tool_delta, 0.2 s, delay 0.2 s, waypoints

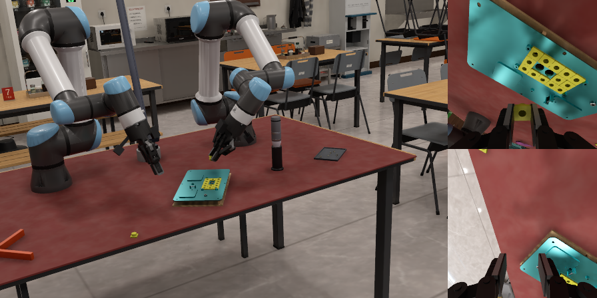R -243 512 1487, 36 92 -15, -36 29 89, 37. L -63 539 1677, -59 81 8, 31 32 -89, 19. Camera 1427, -2 30 95, 100 6 0

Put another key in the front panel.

R563457531488516525503 L498514526468524438495
